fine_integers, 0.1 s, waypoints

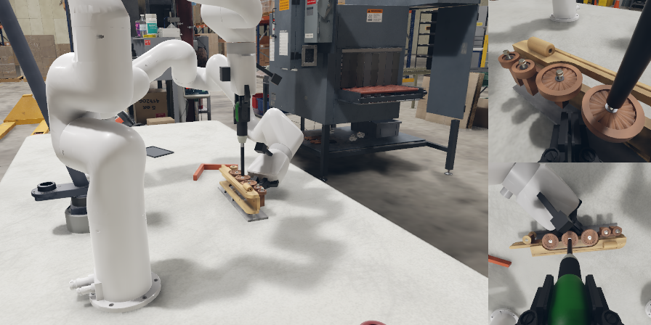R 416 5 1016, 0 1 -100, -12 -99 -1, 34. L 443 -11 790, -72 -55 -41, -61 80 0, 3. Camera 37 -1019 1201, 34 90 -29, 94 -35 -1
41587,518,101599,-31303,1827,-26,3367,44309,-1088,78952,6449,-19166,4166,305

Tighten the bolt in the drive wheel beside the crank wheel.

41599,512,100946,-31292,1838,-59,0,44256,-1052,78457,6561,-19288,4121,640
